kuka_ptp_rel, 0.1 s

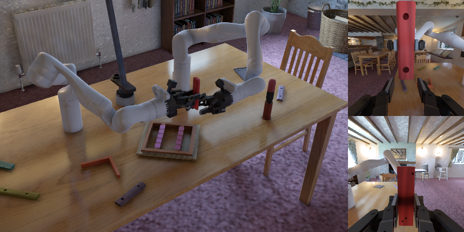R joints -30 62 -53 87 -56 58 126, 591 -40 334, 0 100 -1, 100 0 0, 30. L joints -22 67 -45 87 -63 58 138, 591 4 260, -1 -100 0, -100 1 0, 48. Camera 1621 -916 1126, -66 51 -55, 60 80 2

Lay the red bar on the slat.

R: GRIP(0.4)
L: PTP_REL {A1 0.10, A2 0.04, A3 -0.03, A4 -0.02, A5 -0.05, A6 -0.10, A7 0.04}
